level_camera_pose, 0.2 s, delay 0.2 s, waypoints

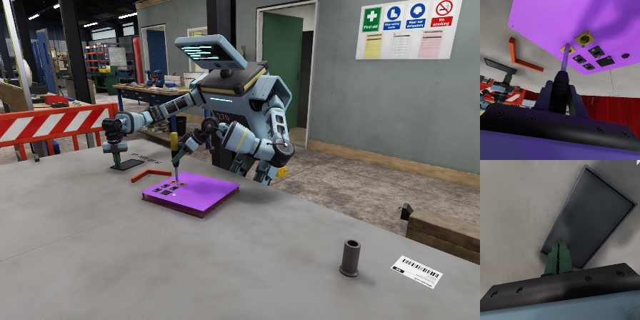R -633 508 1418, 0 100 0, 96 0 27, 2. L -270 387 1152, -73 68 -2, 3 0 -100, 30. Base. Camera 523, 0 32 95, 100 0 0
R342627604500600500596500527002 L433597538427568498503500400030 B500500500

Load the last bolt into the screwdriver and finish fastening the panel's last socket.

R342627604500600500596500527000 L433598538428569498502500400000
